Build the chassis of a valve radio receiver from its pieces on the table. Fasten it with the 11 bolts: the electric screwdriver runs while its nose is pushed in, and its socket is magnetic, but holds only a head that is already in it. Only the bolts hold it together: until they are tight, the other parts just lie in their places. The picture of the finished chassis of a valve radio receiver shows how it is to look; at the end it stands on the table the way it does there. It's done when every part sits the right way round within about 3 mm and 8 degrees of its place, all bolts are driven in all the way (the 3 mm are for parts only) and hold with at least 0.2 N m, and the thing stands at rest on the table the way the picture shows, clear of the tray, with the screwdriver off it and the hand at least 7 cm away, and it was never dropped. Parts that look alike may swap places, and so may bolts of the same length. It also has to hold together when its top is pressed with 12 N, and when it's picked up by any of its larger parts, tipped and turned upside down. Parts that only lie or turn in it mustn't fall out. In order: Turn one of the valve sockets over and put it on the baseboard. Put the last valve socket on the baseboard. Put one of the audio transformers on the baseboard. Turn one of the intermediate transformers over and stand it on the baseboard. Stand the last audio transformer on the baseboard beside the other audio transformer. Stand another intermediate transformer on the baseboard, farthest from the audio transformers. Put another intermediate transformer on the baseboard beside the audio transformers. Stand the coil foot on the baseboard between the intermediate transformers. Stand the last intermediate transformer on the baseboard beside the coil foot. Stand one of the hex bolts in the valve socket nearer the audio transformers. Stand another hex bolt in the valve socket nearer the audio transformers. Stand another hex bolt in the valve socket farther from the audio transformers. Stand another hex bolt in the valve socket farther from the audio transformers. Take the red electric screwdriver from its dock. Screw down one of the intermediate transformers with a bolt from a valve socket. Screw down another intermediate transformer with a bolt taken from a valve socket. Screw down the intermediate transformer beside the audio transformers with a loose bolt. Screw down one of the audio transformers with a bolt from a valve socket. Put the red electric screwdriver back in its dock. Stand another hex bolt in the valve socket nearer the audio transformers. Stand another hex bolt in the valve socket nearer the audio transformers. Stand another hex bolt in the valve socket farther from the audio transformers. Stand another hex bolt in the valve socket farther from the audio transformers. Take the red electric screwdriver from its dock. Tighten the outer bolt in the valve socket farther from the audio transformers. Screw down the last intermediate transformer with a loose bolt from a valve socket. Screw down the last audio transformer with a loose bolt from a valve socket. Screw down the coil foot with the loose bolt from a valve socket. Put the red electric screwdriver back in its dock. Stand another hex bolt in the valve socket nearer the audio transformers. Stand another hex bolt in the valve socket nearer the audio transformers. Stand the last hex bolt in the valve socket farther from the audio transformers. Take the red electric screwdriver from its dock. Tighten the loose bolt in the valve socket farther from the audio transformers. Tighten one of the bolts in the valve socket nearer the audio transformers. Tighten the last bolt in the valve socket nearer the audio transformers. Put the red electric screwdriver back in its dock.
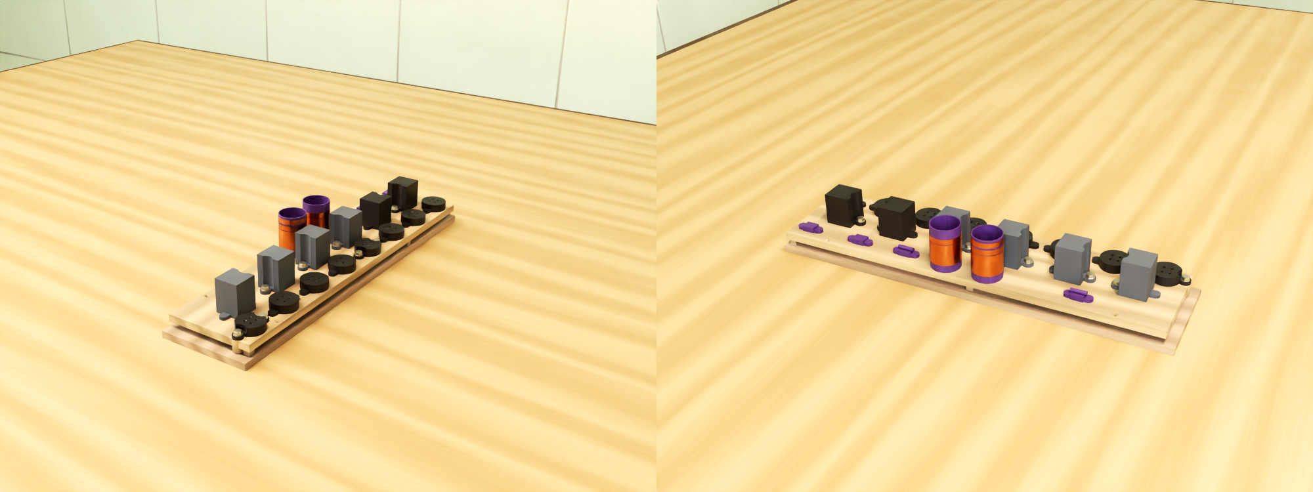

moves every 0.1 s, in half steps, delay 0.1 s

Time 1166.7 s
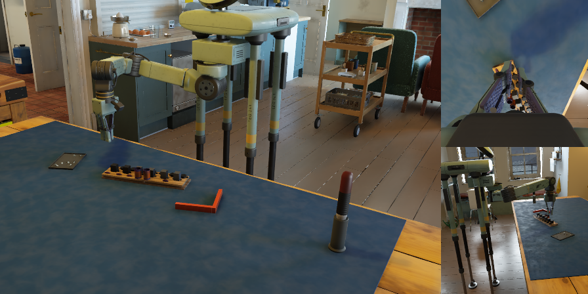C522 R396647633501600500558500582011e407598722

R414522554500508500500
R416524555500508500500
R417524550501508502500
R413522550501508502500
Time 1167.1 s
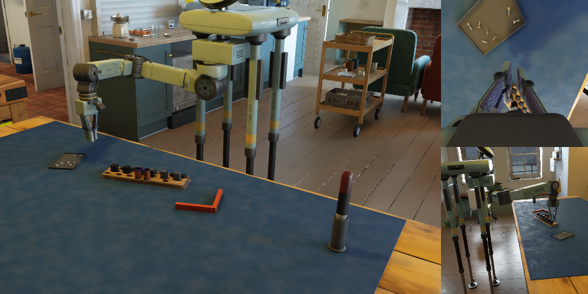C522 R378652644501600500562500578011e409601729

R420524545501506502500
R431528540501506502500
R447534531
R467540516501502502500
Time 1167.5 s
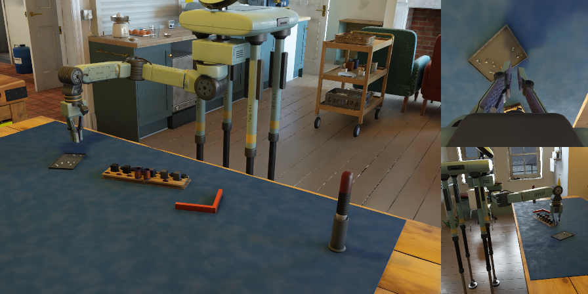C522 R360657654501600500566500575011e409604730

R485544507501502502500
R496548501
R499546498
R501536498
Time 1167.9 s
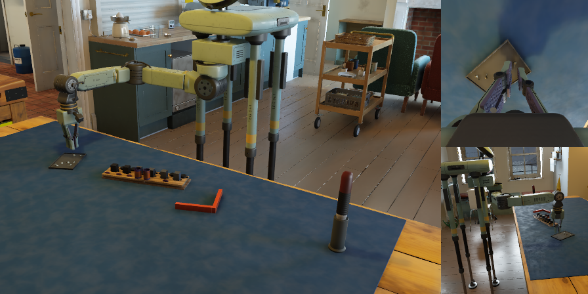C522 R356667657500600500567500574011e408609730

R504522499
R502508499
hold
hold
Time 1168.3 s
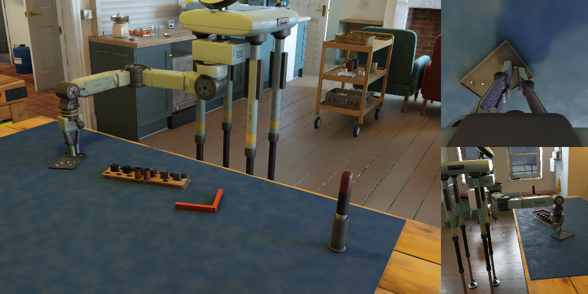C522 R356672657500600500567500574011e408611730

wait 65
R500502500
R500506500
R500508500
R500510500
R502508499
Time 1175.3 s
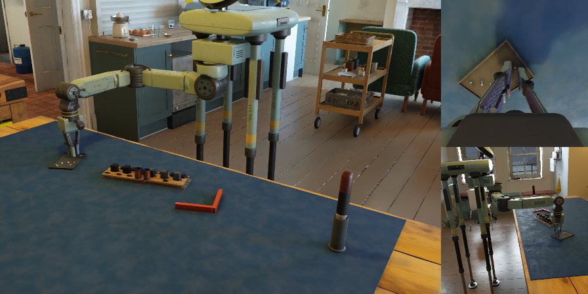C522 R356673657500600500567500574011e408612730

R502506501
hold
R501504502
hold
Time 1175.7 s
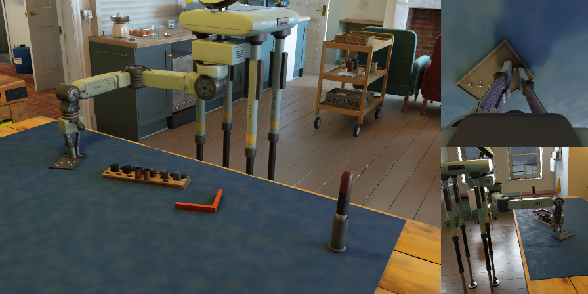C522 R356675657500600500567500574011e408612731

hold
R500502500
R502502499500500500494
hold
hold
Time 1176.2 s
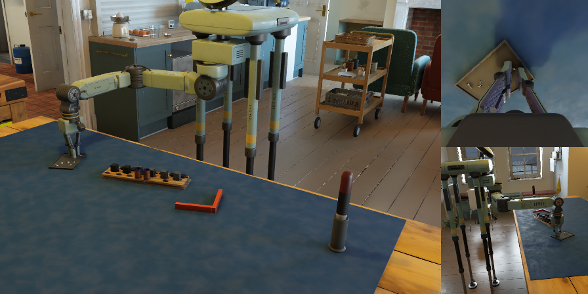C522 R357675657500600500567500574007e409613731

hold
hold
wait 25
R498498501
R500484500
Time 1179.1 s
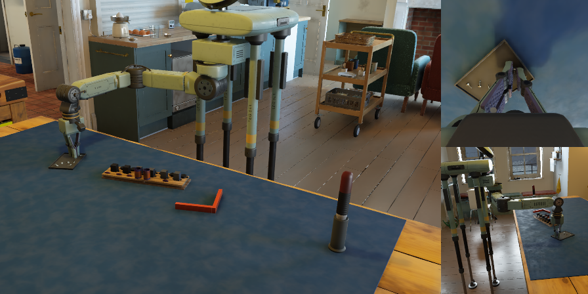C522 R357675657500600500567500574006e409613731

R500464500
R502440499
R508426493500498500500
R532434476500496500500
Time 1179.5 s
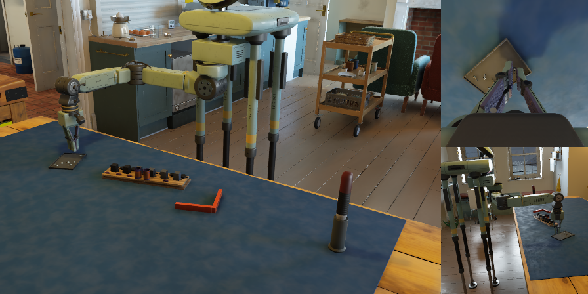C522 R357665657500600500567500574006e409609731

R556450458500494500500
R573474446502492499500
R579492444499490498500e495500483
R582498441499490498500
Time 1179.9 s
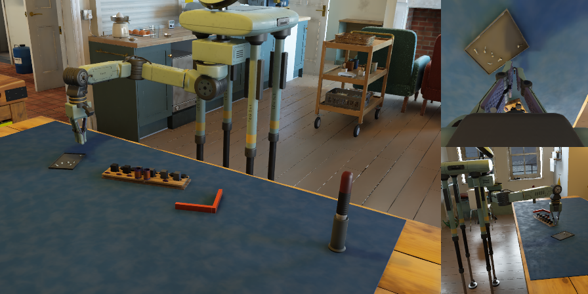C522 R370656647500600500563500578006e409603729

R581500442500492500500
R581498442500492500500
R579500443499490498500
R579502443499490498500
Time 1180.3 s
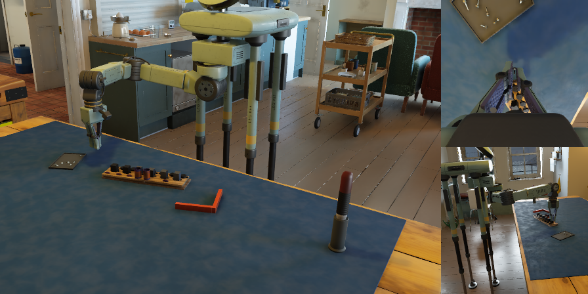C522 R388656634499600500558500582006e407602724

R579504444499490498500
R583504443499490498500
R581502444500492500500e489504445
R579498443500492500500
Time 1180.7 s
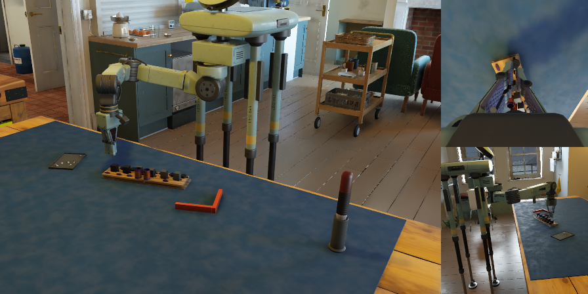C522 R405657622500600500551500586006e405601714

R576496439499490498500
R577498437499490498500
R579500436500490500500
R581498436500490500500
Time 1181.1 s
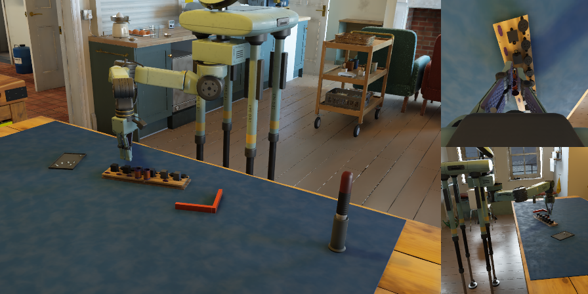C522 R423656608500600500545500589006e403601699

R581498436499492498500
R585498434498492499500
R583502437498490501500
R584502439500490500500
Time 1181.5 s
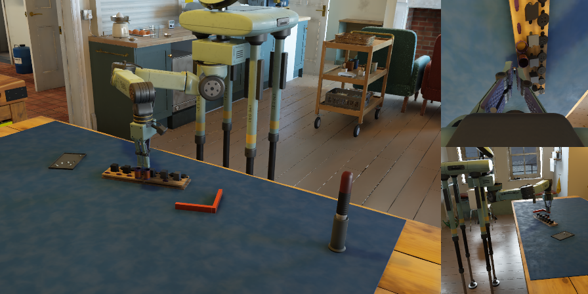C522 R441656594500600500539500592006e405599680

R585502436500490500500
R582500439498490499500
R577498443498492499500
R577498445500492500500
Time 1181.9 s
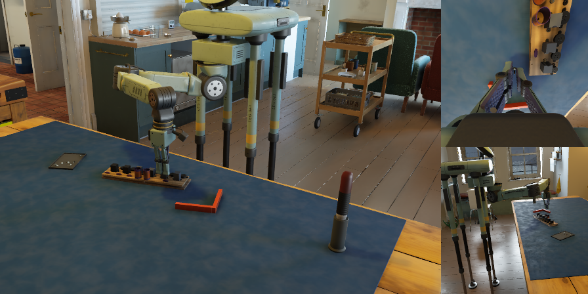C522 R459656581500600500532500595006e412599661

R578502447500490500500
R581502444498490501500
R581500444498490501500
R582498441498490499500
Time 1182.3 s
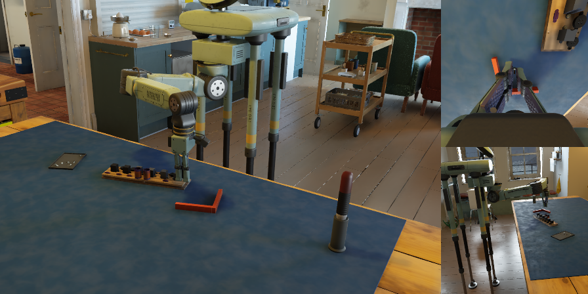C522 R476656568500600501525500597006e422598644

R580500440498492499500
R578500441500492500500
R572502447500492500500
R553516461498494499500
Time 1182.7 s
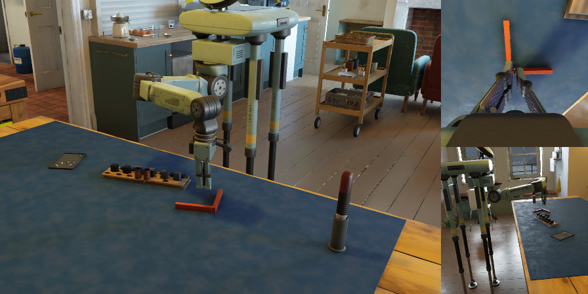C522 R494656556500600501519499598006e437598629

R530534476498496499500
R514542490
R505542496
R502538499
